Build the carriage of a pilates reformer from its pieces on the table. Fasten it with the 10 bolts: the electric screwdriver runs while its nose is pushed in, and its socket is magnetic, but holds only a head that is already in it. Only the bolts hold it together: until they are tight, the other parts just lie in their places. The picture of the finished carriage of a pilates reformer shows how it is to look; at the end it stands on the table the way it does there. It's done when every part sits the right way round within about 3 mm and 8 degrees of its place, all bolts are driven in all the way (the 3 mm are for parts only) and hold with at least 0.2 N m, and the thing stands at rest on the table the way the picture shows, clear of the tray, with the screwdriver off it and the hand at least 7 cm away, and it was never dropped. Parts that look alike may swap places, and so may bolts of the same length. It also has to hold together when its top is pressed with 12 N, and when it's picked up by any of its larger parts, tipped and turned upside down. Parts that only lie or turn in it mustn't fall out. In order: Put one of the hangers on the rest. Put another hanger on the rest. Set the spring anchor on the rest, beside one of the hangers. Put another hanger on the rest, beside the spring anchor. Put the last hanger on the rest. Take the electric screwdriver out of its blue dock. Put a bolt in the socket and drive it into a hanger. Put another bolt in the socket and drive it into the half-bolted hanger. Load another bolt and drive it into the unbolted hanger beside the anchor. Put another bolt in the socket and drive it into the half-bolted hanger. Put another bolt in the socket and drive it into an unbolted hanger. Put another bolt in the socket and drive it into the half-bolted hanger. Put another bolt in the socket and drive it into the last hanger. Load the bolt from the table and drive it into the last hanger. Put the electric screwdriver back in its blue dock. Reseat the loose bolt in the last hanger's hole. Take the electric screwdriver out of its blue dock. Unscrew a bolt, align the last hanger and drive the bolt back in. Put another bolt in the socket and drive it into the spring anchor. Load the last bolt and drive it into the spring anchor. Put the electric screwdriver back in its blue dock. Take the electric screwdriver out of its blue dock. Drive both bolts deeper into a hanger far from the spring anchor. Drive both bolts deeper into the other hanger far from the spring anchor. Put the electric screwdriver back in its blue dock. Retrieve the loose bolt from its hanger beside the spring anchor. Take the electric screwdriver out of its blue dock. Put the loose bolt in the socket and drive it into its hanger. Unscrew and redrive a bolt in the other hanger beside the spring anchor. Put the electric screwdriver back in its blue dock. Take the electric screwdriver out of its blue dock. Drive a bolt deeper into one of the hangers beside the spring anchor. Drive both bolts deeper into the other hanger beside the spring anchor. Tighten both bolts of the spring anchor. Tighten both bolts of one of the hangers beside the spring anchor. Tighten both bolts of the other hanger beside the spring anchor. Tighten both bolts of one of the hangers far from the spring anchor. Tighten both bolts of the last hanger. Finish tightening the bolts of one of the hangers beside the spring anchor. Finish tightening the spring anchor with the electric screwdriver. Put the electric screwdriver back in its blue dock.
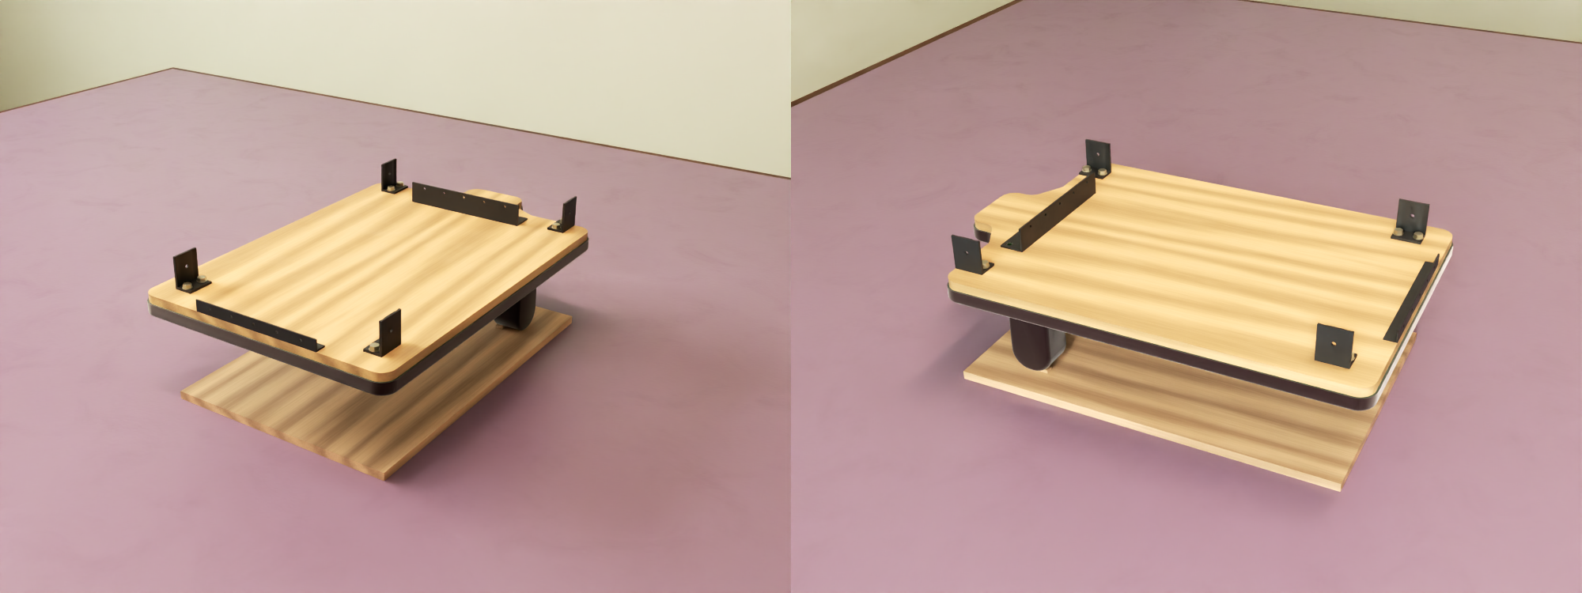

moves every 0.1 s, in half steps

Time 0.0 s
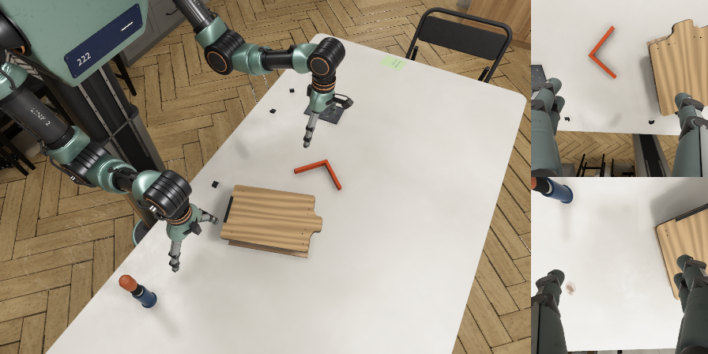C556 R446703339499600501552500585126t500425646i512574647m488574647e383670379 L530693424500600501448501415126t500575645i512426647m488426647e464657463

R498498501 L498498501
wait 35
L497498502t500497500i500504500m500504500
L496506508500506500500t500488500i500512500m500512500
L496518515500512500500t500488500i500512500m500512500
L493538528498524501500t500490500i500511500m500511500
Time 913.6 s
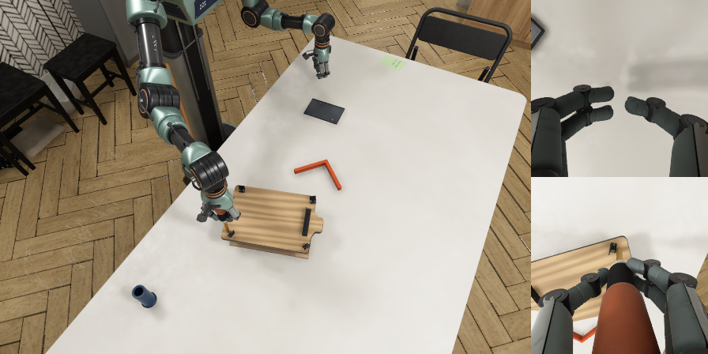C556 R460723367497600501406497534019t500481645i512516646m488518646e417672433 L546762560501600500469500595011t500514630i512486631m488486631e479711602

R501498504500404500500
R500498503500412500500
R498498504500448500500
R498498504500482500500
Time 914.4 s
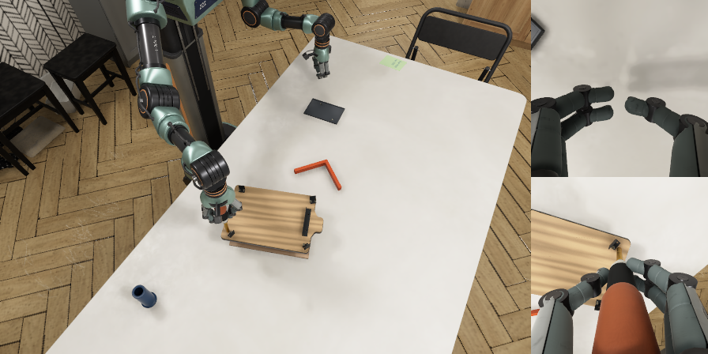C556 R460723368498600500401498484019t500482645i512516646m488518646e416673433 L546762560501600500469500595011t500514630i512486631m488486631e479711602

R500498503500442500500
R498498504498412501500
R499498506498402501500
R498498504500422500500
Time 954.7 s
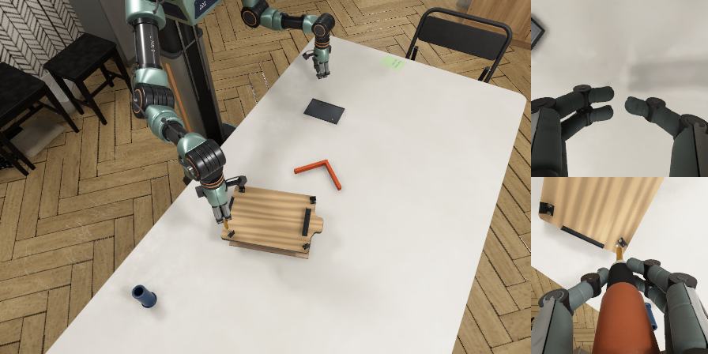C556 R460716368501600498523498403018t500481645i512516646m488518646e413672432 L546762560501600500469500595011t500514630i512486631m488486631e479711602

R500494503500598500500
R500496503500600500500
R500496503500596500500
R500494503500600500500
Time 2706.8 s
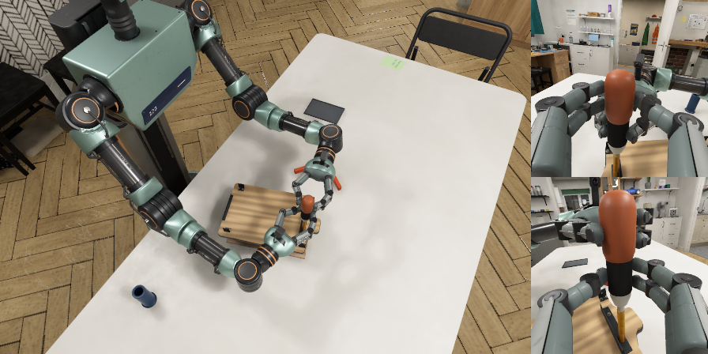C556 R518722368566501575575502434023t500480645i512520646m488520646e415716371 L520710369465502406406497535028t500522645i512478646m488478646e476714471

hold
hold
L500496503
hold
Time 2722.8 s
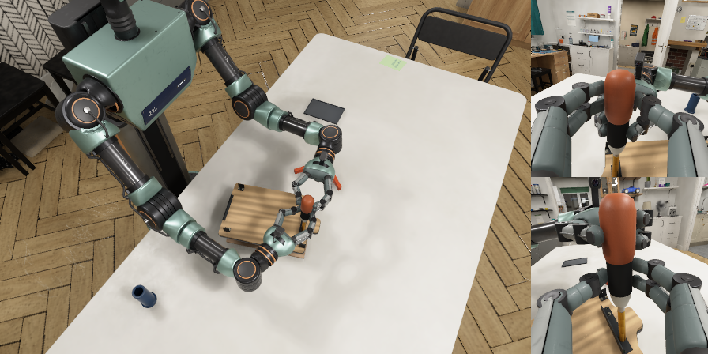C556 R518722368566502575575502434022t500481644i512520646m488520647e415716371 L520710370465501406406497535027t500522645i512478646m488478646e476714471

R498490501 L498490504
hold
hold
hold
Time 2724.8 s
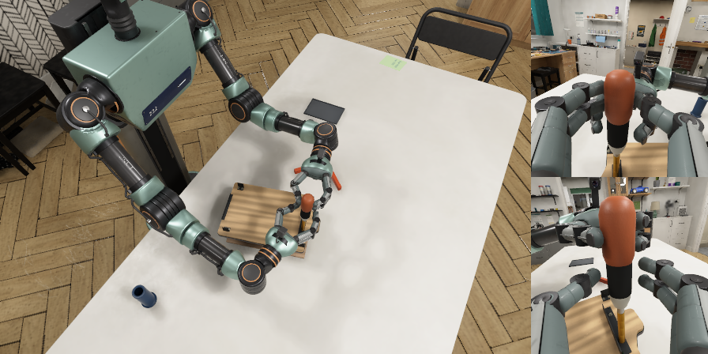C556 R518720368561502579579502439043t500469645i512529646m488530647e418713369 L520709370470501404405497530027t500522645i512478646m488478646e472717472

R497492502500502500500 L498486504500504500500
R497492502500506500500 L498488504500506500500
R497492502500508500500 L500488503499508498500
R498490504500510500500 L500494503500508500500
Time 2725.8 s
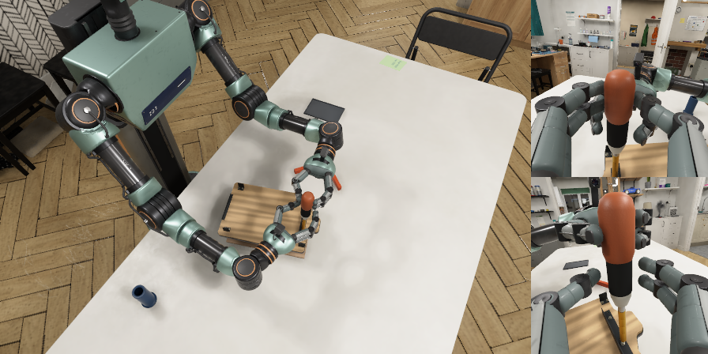C556 R518719368566502575575502434043t500469645i512529646m488530647e414716371 L520707370465501407407497535027t500522645i512478646m488478646e476714471

hold
hold
hold
hold
hold
hold
hold
hold
hold
hold
hold
hold
hold
hold
hold
Lt500468484
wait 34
R497496502t500495500i500505500m500504499
R497492502t500494500i500506500m500506499 L497490502
R497486502i500506500m500506500 L497484502
R495478496499500498500 L495476496
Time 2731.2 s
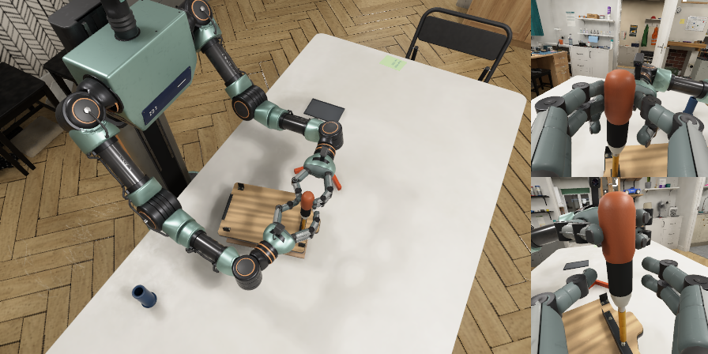C556 R518718368566502575575502434053t500464645i512534646m488535646e414716371 L519706370465501407407497535027t500522645i512478646m488478646e476714471

R492472486 L493472488499500498500
R489474471499500498500 L488472474
R484482462498500497500 L483480463500500497500
R483494460 L481490461498500497500
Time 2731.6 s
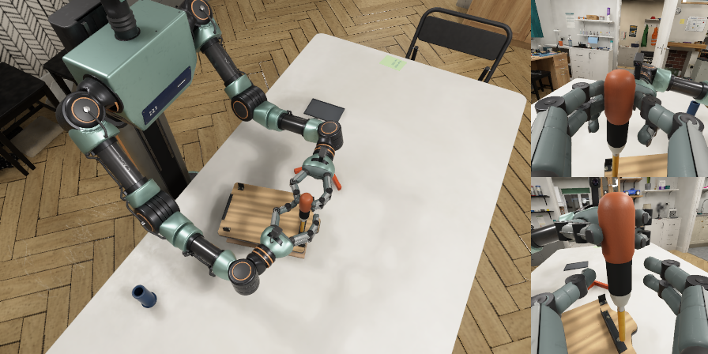C556 R516713363566502575575500434055t500464645i512536646m488536647e414714367 L518701365464501407407498536027t500522645i512478646m488478646e476711467

R485500466 L483500467498500497500
R490504480499500498500 L490504480
R494504492 L497502492
R497500500 L498500501
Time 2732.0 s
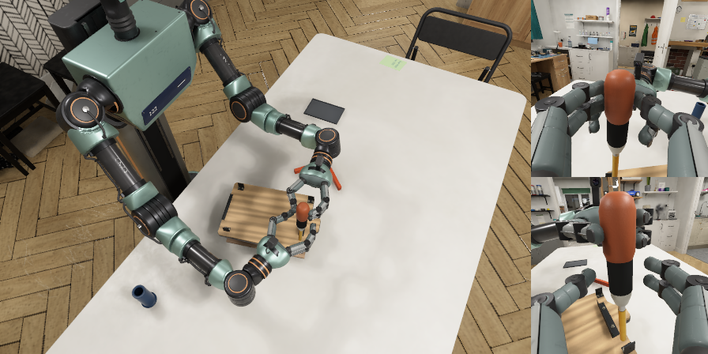C556 R514714357566501575575499434055t500464645i512536646m488536647e414712364 L516702359464501407407500536027t500522645i512478646m488478646e475709465

L498498504
hold
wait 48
Rt500502500i500498500m500497500
R498504504t500504500i500495500m500495500 L497504502
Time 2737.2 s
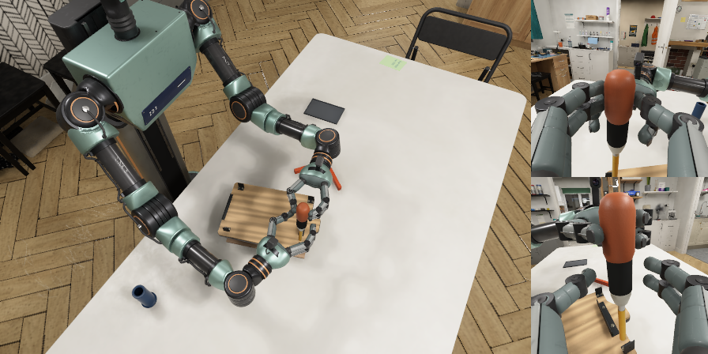C556 R514714357566501575575499434054t500464645i512535646m488535647e414712364 L516702359464501407407500536027t500522645i512478646m488478646e475709465

R497514502m500495500 L496512501
R497520502t500501500i500499500m500499500 L496518501
R500518503498502501500t500506499i500496499m500495499 L497518502
R500510503t500513497i500491498m500490498 L500514503
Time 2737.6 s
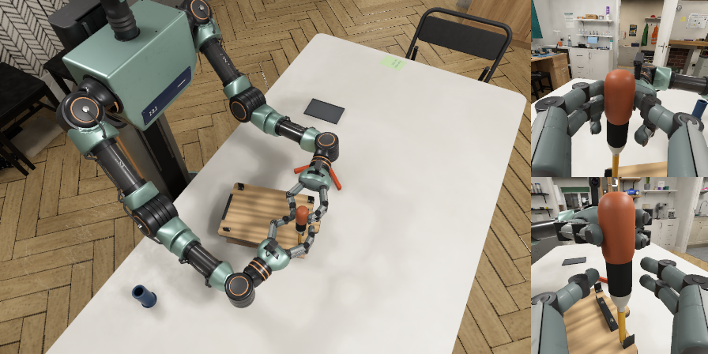C556 R514719357567502575575499433044t500469645i512531646m488530646e414712364 L515707359464501407407500536027t500522645i512478646m488478646e475709465

R498502504t500520495i500485497m500485497
Rt500497501i500501501m500502501
hold
Rt500487503i500508502m500508501
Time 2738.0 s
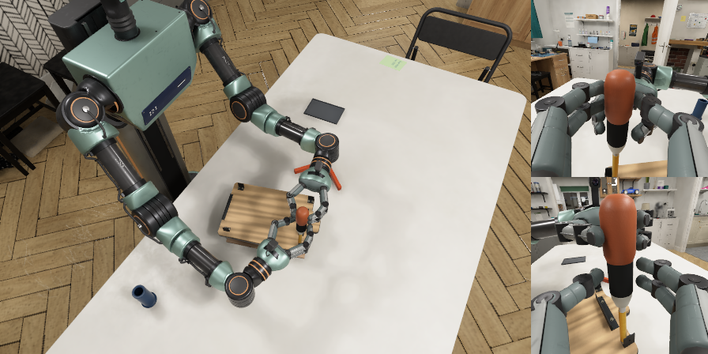C556 R514719357567502574575499433040t500471645i512528646m488528647e414712364 L516707359464501407407500536027t500522645i512478646m488478646e475709465

Rt500495502i500504501
Rt500499500i500501500m500501500
Rt500501500
hold
hold
hold
hold
R498498504
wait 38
R498498501
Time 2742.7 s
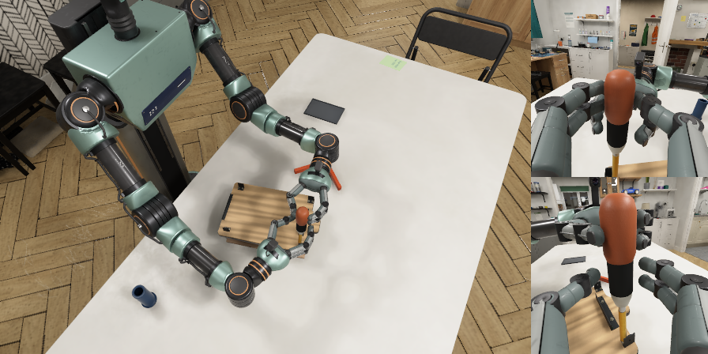C556 R514719357567502574575499433044t500469646i512530646m488530647e414712364 L516707359464501407407500536027t500522645i512478646m488478646e475709465

R498498501502498499500 L497498502
R497500500
L497500502
L498500504
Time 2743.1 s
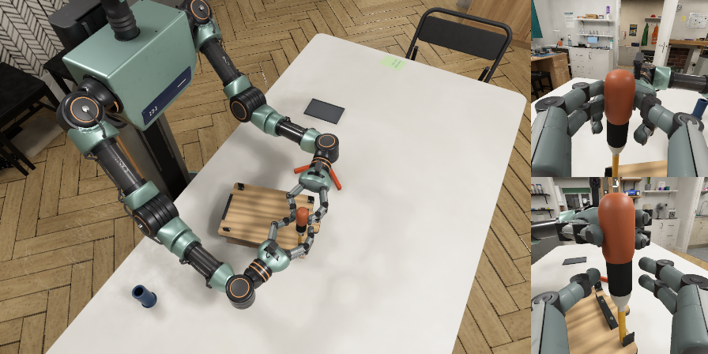C556 R514719356566501575575499434044t500469646i512530646m488530647e414711364 L515708359464501407407500536027t500522645i512478646m488478646e475709465

R497500502 L498500504
R497502502 L498500504
R497504502 L498502501
R497502502t500505500i500495500m500495500 L498502501
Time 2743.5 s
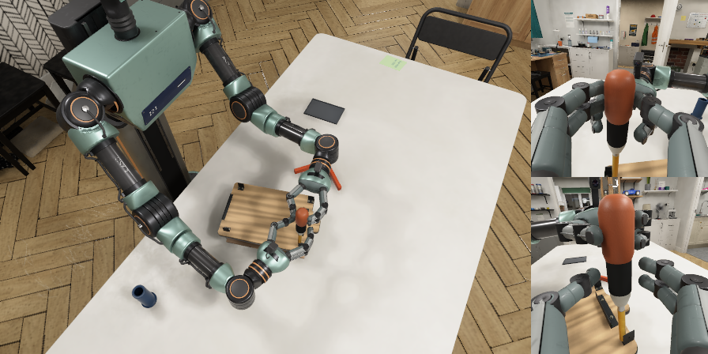C556 R514720356566501575575499434044t500469646i512530646m488530647e414711364 L515709359464501407407500536027t500522645i512478646m488478646e475709465

R498502504 L500502503
Rt500505500m500495500 L498502504
Rt500505500i500495500m500495500
R500498503t500505500i500495500m500495500
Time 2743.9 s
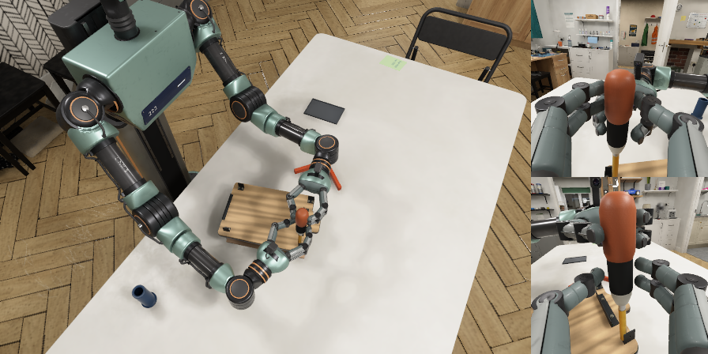C556 R513721356566501575575499434033t500474646i512525646m488525647e415711364 L515709359464501407407500536027t500522645i512478646m488478646e475709465

Rt500505500m500495500
Rt500505500i500495500m500495500
Rt500502500i500501500m500501500
Rt500512495i500491497m500491497
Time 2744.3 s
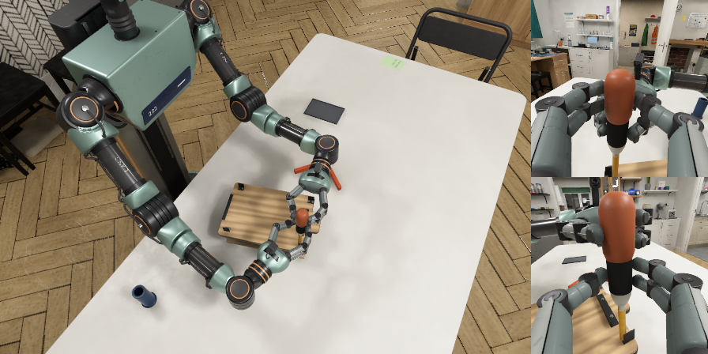C556 R514721356566501575575499434027t500478646i512522647m488522647e415711364 L515709359464501407407500536027t500522645i512478646m488478646e475709465

Rt500524489i500481493m500481493
Rt500533482i500473488m500473488
Rt500531483i500474489
Rt500532483i500474489m500473489
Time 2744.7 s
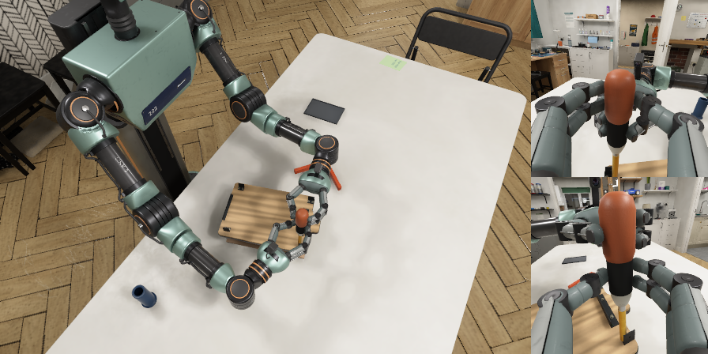C556 R514721357566501575575499434023t500481645i512521646m488520646e415711364 L515709358465501407407500535027t500522645i512478646m488478646e475709465

Rt500531483
hold
hold
hold
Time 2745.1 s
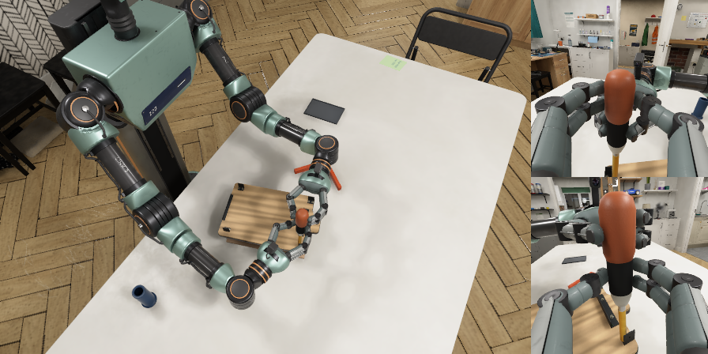C556 R514721357566501575575499434023t500481645i512520646m488520646e415711364 L515709358465501406406500535027t500522645i512478646m488478646e475709465

hold
hold
hold
hold
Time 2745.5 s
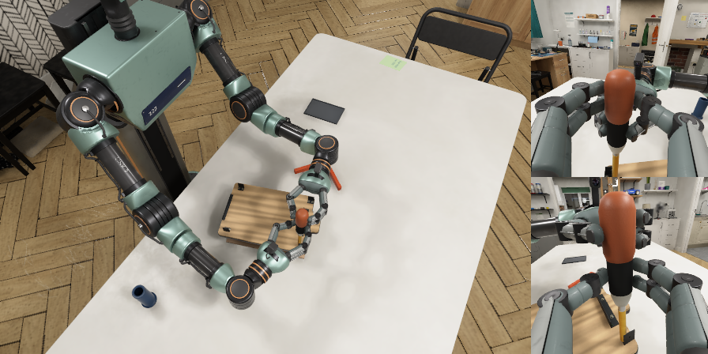C556 R514721356566501575575499434023t500481645i512520646m488520646e415711364 L515709358465501406406500535027t500522645i512478646m488478646e475709465

hold
hold
hold
hold
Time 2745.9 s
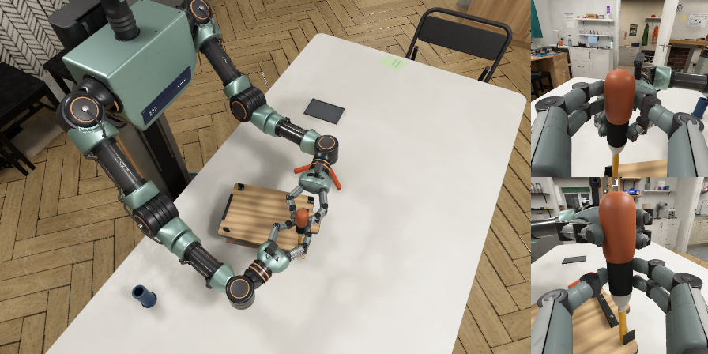C556 R514721356566501575575499434023t500481645i512520646m488520646e415711364 L515709358465501406406500535027t500522645i512478646m488478646e475709465

hold
hold
hold
hold
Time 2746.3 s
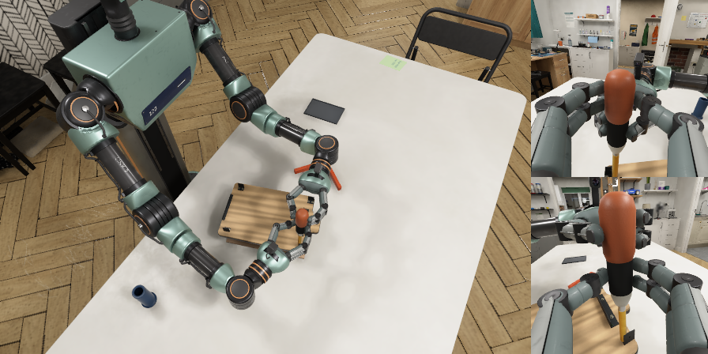C556 R514721356566501575575499434023t500481645i512520646m488520646e415711364 L515709358465501406406500535027t500522645i512478646m488478646e475709465

hold
hold
hold
hold
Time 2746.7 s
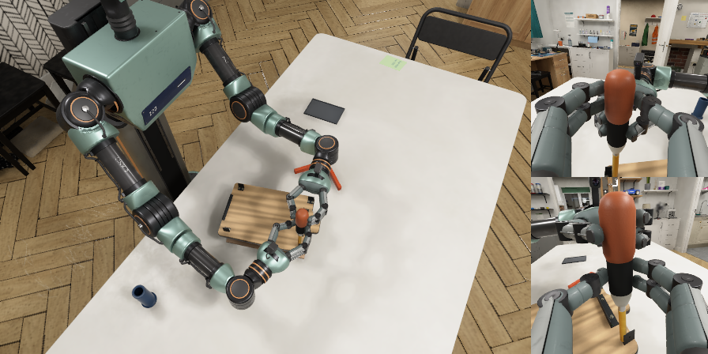C556 R514721356566501575575499434023t500481645i512520646m488520646e415711364 L515709358465501406406500535027t500522645i512478646m488478646e475709465

hold
hold
hold
hold
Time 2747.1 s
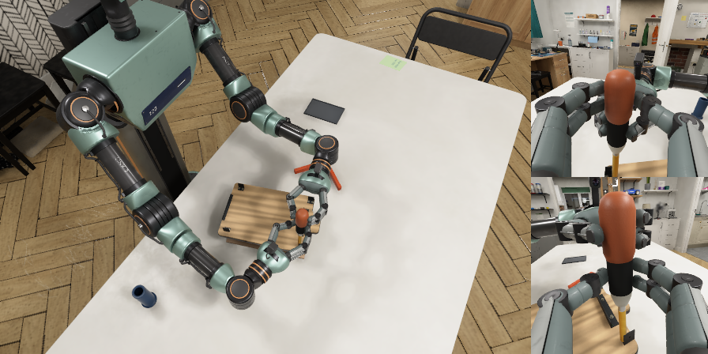C556 R514721356566501575575499434023t500481645i512520646m488520646e415711364 L515709358465501406406500535027t500522645i512478646m488478646e475709465

hold
hold
hold
hold
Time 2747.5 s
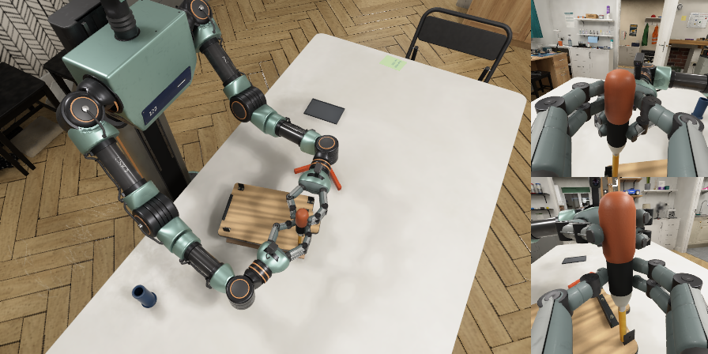C556 R514721356566501575575499434023t500481645i512520646m488520646e415711364 L515709358465501406406500535027t500522645i512478646m488478646e475709465

hold
hold
hold
hold
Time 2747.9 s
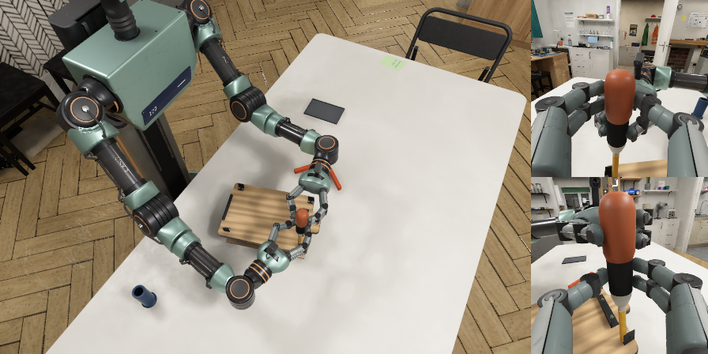C556 R514721356566501575575499434023t500481645i512520646m488520646e415711364 L515709358465501406406500535027t500522645i512478646m488478646e475709465

hold
hold
hold
Rt500531484
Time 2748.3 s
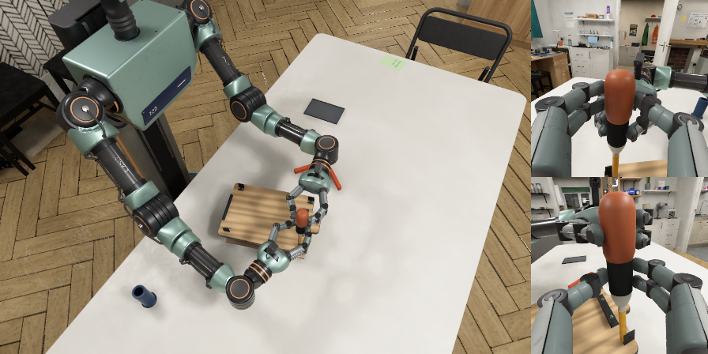C556 R514721356566501575575499434023t500481645i512520646m488520646e415711364 L515709358465501406406500535027t500522645i512478646m488478646e475709465

hold
hold
hold
hold
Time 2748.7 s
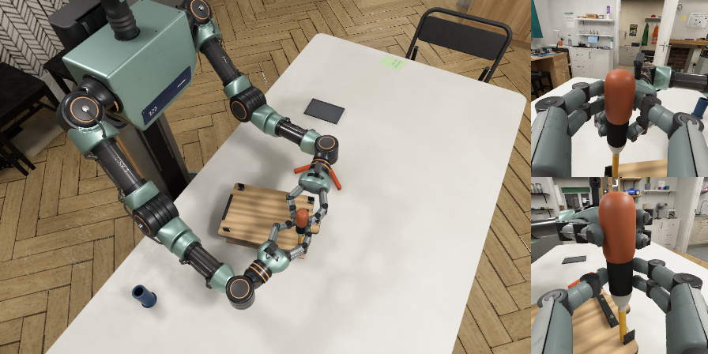C556 R514721356566501575575499434023t500481645i512520646m488520646e415711364 L515709358465501406406500535027t500522645i512478646m488478646e475709465

hold
hold
Rm500473488
hold
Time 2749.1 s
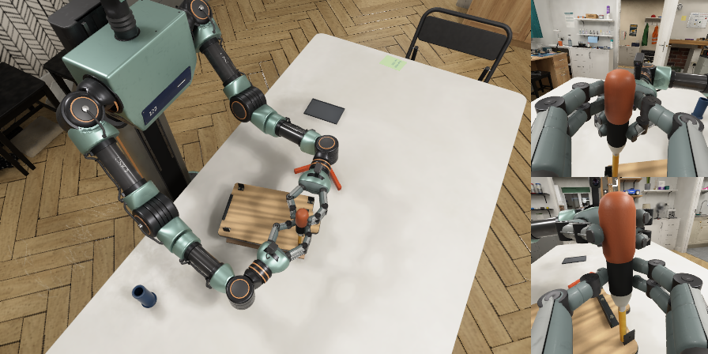C556 R514721356566501575575499434023t500481645i512520646m488520646e415711364 L515709358465501406406500535027t500522645i512478646m488478646e475709465

hold
hold
hold
hold
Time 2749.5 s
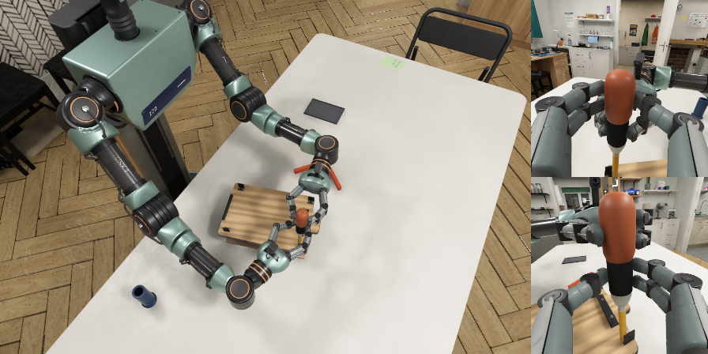C556 R514721356566501575575499434023t500481645i512520646m488520646e415711364 L515709358465501406406500535027t500522645i512478646m488478646e475709465

hold
hold
hold
R497500502 L498504504
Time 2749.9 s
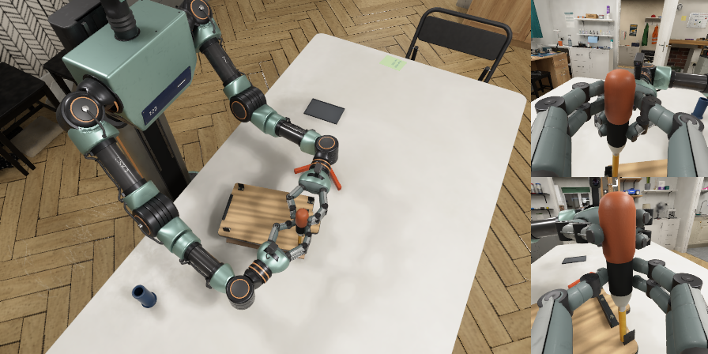C556 R514721356566501575575499434023t500481645i512520646m488520646e415711364 L515709358465501406406500535027t500522645i512478646m488478646e475709465

R497504502 L498508504
R497508502 L499512506
R500510503 L501512504
Ri500474489 L501510504
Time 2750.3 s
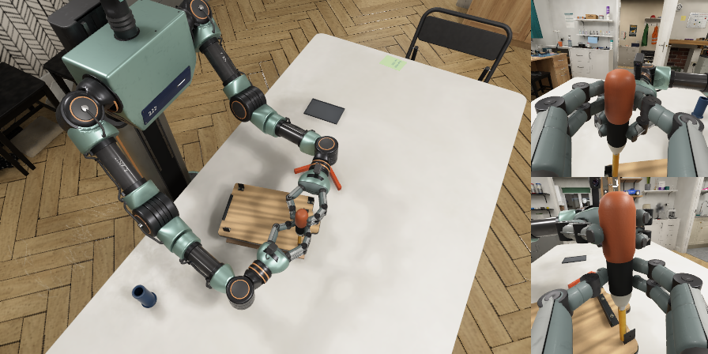C556 R513723357566501575575499434023t500481645i512520646m488520646e415711364 L515711359465500407407500535027t500522645i512478646m488478646e475709465

hold
hold
hold
hold
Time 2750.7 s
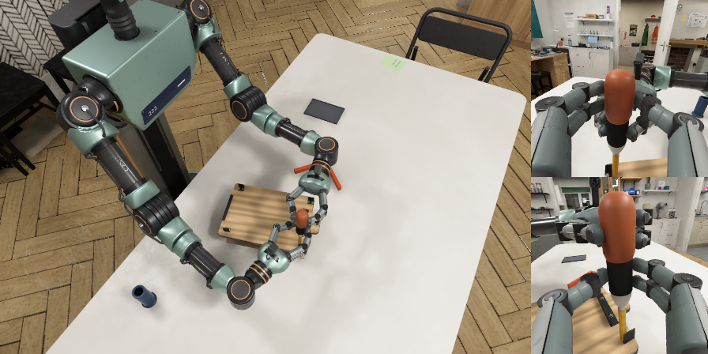C556 R514723357566501575575499434023t500481645i512520646m488520646e415711364 L515711359465501406406500535027t500522645i512478646m488478646e476709465

hold
R497494502 L498496504
R497490502 L500492503
R497488502 L497490502
